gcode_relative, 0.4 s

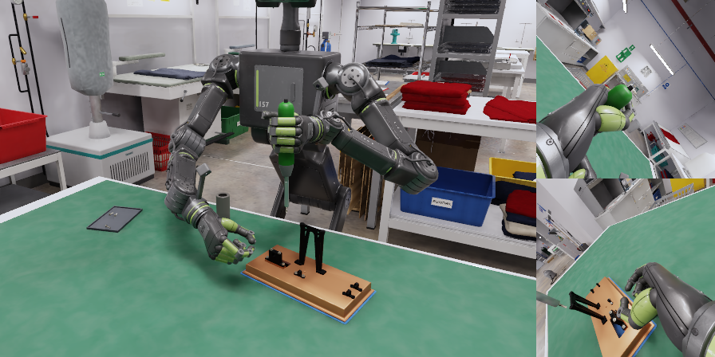R 555 176 88, -41 83 -38, 91 40 -11, 4, tips 17 33 106, 18 61 107, 7 43 74, -10 40 66, -21 39 60. L 528 163 357, 67 -74 6, -73 -67 -13, 0, tips 36 -63 103, 20 -36 70, 5 -34 70, -9 -31 65, -22 -30 63. Base. Camera 1270 568 562, -83 -42 -36, -46 89 1

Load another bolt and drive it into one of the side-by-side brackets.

T1 G91 G1 X-0.2 Y0.1 Z-0.3 A0.0 B0.0 C0.0 S4.3
T2 G91 G1 X15.9 Y86.6 Z-3.5 A0.1 B0.2 C6.6 S0.0
T2 M100 (index) -1.3 0.0 0.0
